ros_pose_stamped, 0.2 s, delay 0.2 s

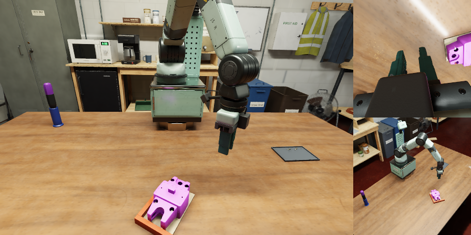R 452 121 903, 0 0 -100, 78 -62 0, 26. Camera 877 -56 1187, -91 6 -41, 5 100 3
pose: {position: {x: 0.4518, y: 0.1206, z: 0.9028}, orientation: {x: -0.900, y: -0.435, z: -0.001, w: 0.002}}
gripper: {position: 0.0257}

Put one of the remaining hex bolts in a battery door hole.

pose: {position: {x: 0.4114, y: 0.2036, z: 0.8968}, orientation: {x: -0.918, y: -0.397, z: 0.001, w: 0.004}}
